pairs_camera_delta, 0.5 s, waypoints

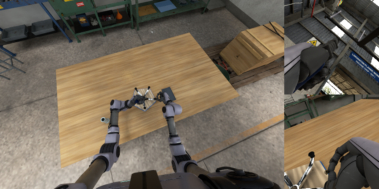R 132 20 850, -70 4 72, 39 -82 42, 0, tips 15 40 108, 21 52 109, 5 44 66, -12 42 59, -27 39 54. L 13 68 600, 79 36 -50, -21 92 34, 0, tips 66 -94 79, 21 -41 73, 5 -39 73, -11 -36 71, -28 -44 73. Base. Camera 890, 0 -36 -93

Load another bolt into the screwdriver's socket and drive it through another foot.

R: position x=-47 y=+12 z=-17 rotation rx=+9.1 ry=-18.2 rz=-3.4 thumb thumb_x=+1 thumb_y=+3 thumb_z=-1 index index_x=+0 index_y=-4 index_z=-2 middle middle_x=+0 middle_y=+0 middle_z=+0 ring ring_x=+0 ring_y=+0 ring_z=-1 little little_x=+0 little_y=+0 little_z=-1 | L: position x=+0 y=+0 z=-1 rotation rx=+0.3 ry=-0.1 rz=+0.0 thumb thumb_x=-2 thumb_y=-1 thumb_z=+0 index index_x=+0 index_y=-1 index_z=-4 middle middle_x=+0 middle_y=-2 middle_z=-5 ring ring_x=+0 ring_y=-2 ring_z=-5 little little_x=+0 little_y=+0 little_z=-2 | base forward=+0 left=+0 turn_left=+0.0
